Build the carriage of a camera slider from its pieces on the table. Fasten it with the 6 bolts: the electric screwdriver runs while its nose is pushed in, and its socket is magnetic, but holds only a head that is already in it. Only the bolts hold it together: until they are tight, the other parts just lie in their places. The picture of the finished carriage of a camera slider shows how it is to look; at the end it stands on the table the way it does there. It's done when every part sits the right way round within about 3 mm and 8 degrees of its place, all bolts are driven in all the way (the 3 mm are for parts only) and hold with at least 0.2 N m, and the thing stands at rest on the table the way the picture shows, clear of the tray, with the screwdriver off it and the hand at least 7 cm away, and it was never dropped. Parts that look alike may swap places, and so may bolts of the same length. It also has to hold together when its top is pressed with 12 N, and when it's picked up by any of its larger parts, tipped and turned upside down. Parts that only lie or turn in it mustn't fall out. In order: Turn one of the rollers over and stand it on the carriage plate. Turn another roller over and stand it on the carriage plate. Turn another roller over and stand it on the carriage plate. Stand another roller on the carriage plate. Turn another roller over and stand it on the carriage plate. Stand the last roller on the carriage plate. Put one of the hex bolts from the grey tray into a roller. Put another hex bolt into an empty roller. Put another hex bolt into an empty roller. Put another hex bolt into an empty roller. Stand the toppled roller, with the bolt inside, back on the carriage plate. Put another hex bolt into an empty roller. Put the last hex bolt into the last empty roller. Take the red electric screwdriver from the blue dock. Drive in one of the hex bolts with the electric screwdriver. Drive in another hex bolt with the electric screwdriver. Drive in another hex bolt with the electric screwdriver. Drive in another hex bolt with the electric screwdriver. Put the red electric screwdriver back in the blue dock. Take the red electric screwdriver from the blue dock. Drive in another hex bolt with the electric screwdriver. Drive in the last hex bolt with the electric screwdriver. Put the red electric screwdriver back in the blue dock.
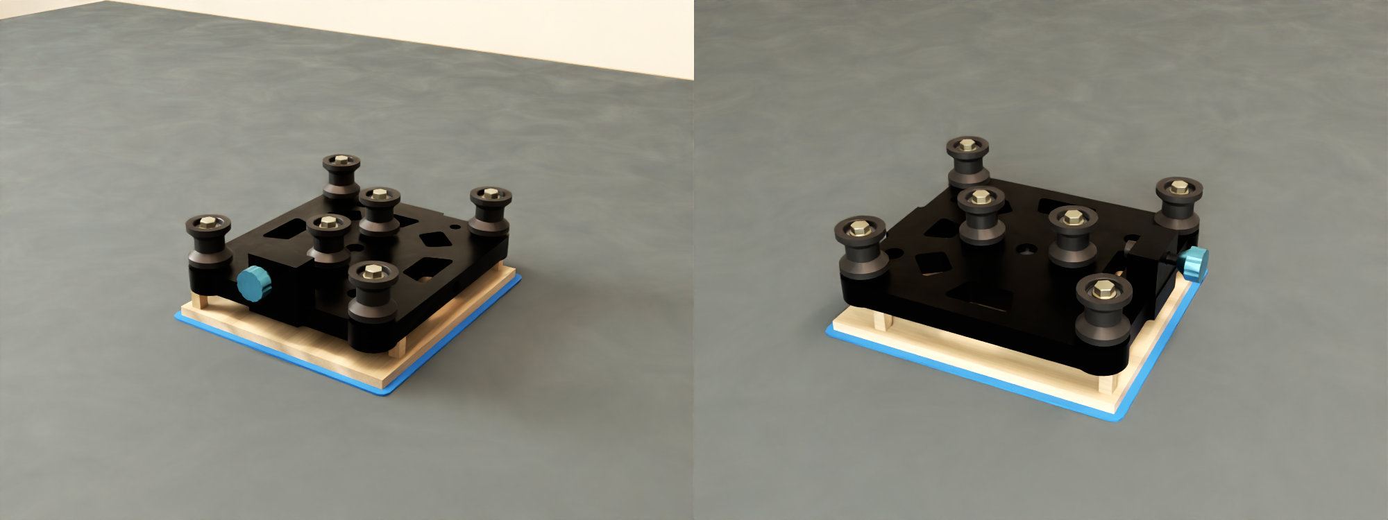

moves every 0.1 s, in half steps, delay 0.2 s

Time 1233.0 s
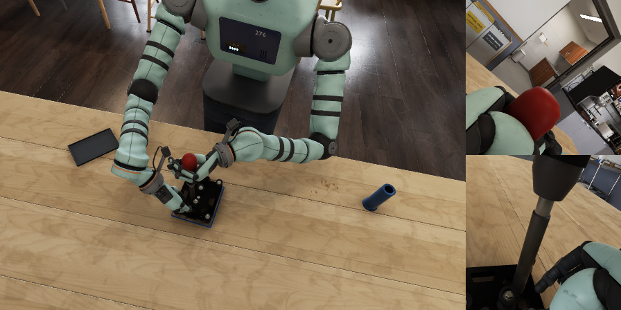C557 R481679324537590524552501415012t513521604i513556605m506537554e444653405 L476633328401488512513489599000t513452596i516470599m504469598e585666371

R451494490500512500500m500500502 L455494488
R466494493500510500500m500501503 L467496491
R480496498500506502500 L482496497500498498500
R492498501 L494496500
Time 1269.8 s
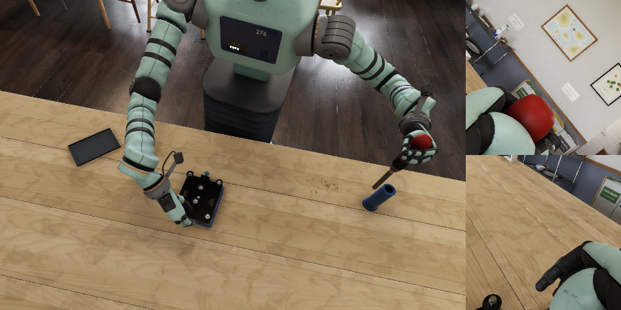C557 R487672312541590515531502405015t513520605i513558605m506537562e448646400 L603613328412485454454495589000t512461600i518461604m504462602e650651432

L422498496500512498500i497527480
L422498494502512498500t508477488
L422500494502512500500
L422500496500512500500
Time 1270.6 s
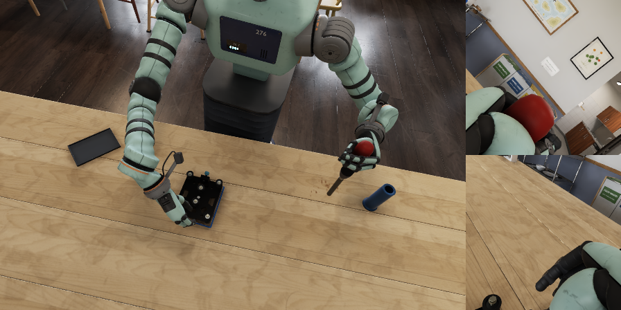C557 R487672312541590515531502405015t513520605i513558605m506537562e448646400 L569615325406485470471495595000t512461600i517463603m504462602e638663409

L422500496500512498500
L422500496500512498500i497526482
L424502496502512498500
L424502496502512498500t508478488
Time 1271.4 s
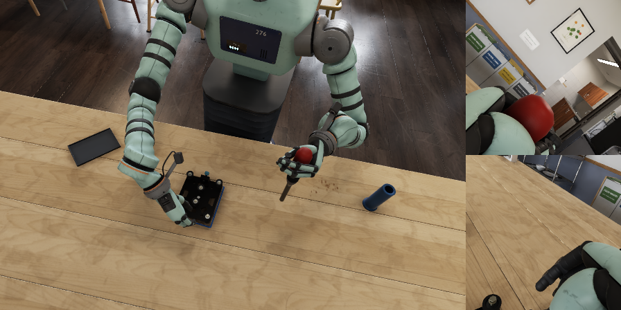C557 R487672312541590515531502405015t513520605i513558605m506537562e448646400 L538617322402485486487494599000t512461600i518461604m504462602e617669389

L424502494500512500500
L424500494500512498500
L424500496500512498500
L424502496500512498500t509478488i497527480
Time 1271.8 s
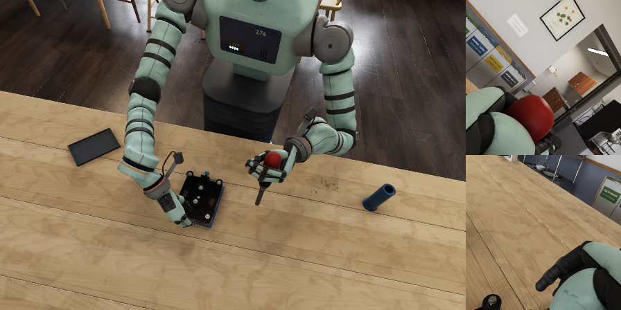C557 R487672312541590515531502405015t513520605i513558605m506537562e448646400 L521617320401484495496495600000t512461600i517462603m504462602e606670381

L424502494500512498500
L426502494502510498500
L430502494502510498500
L442506495500508500500
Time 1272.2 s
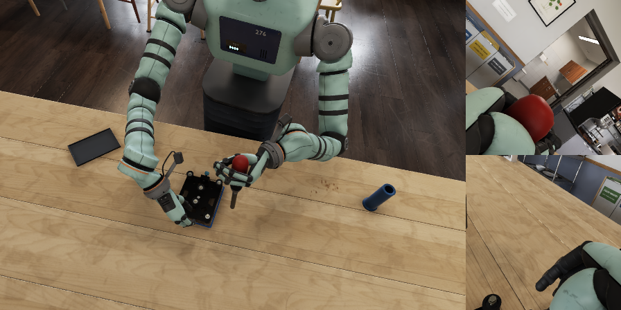C557 R487672313542590515531502405015t513520605i513558605m506537562e448646400 L502618319401485505506495600000t512461600i517462603m504462602e595667375

L456512497500506500500
L474518500500504498500i497527480
L490522501
L498522502
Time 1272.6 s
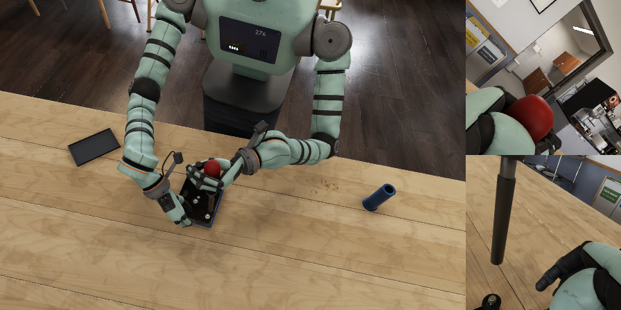C557 R487672312542590515531502405015t513520605i513558605m506537562e448646400 L489620317402484512513494599000t512461600i517462603m504462602e586665371

L500516502
L500508502
L500502502
Li497527479
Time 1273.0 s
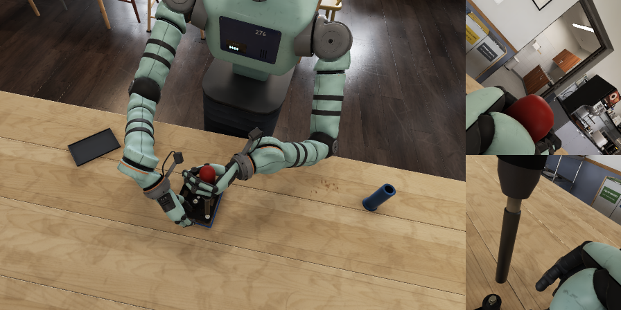C557 R487672313542590515531502405015t513520605i513558605m506537562e448646400 L488626317402485512513494599000t512461600i517462603m504462602e586666373

hold
hold
Lt510478489
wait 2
Lt510478488
hold
Li497527480
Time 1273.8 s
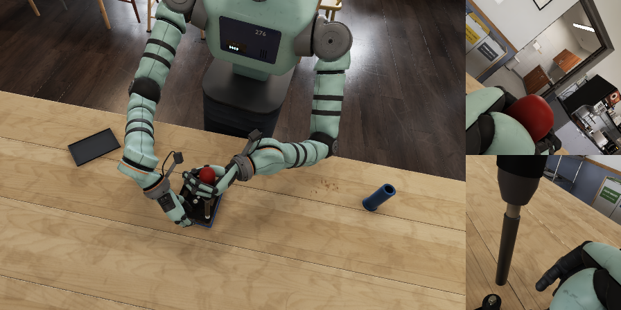C557 R487672313542590515531502405015t513520605i513558605m506537562e448646400 L488626317402485512513494599000t512461601i517463603m504462602e586666373

hold
hold
Li497528479
hold
hold
Li497528478
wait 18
R502498504
R504502504 L500498504
R508506507 L500500504
R513516509 L500502504502500498500
R519526510 L498504506
R525532510 L498506506502500498500
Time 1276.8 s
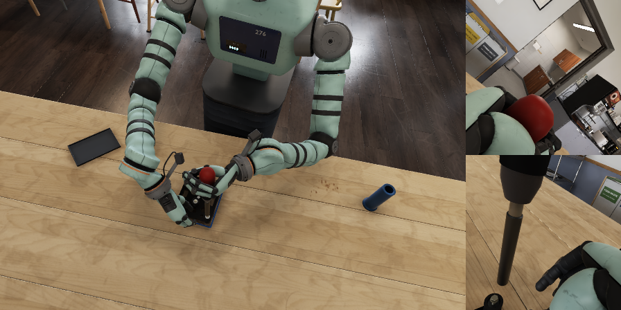C557 R487673313542590515531502405015t513520605i513558605m506537562e448647400 L488627317402485512513494599000t512461601i517464602m504462602e586667373

R527534512 L498506504502500498500
R523530512 L498504504
R521526510
R517520509e500504502
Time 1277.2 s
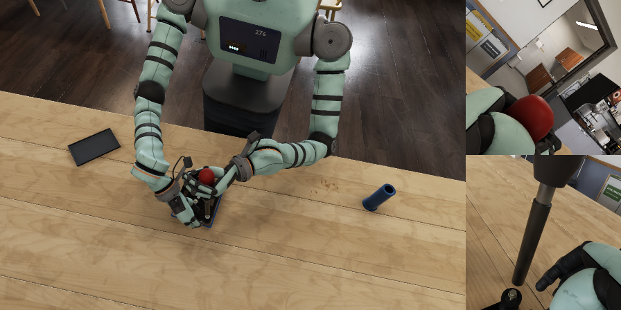C557 R492680314542590515531502405015t513520605i513558605m506537562e451651402 L488629317402485512513492599000t512461601i517464602m504462602e586668374

R513512507
R508506505
hold
R502498504
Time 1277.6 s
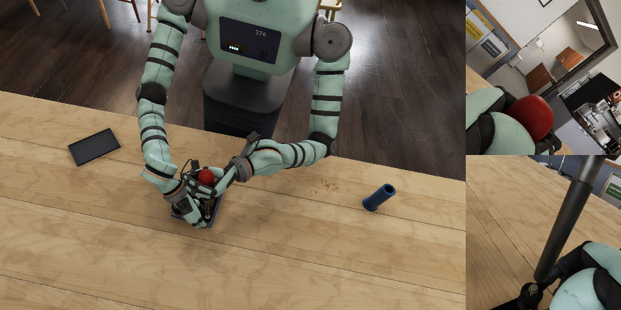C557 R496686316541590515531502405015t513520605i513558605m506537562e451653403 L487630318402485512513492599000t512461601i517464602m504462602e586668374

Rt500504500i500499501
Rt500506500i500497501
Rt500506500i500496500
Rt500506500i500494500
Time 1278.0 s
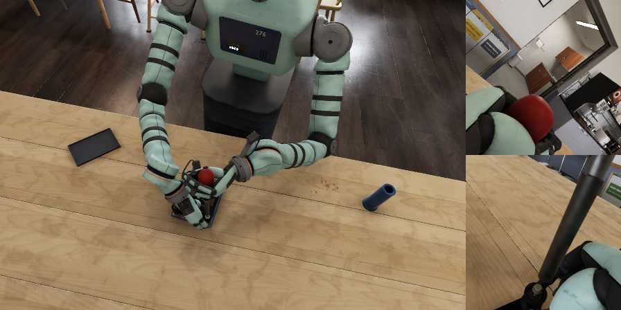C557 R497686316542590515531502405014t513521605i513558605m506537562e452653403 L487629318402485512513492599000t512461601i517464602m504462602e586668374

Rt500505500i500494500
Rt500501500i500498500
Rt500505498i500495498
Rt501508497i501493497m500500498
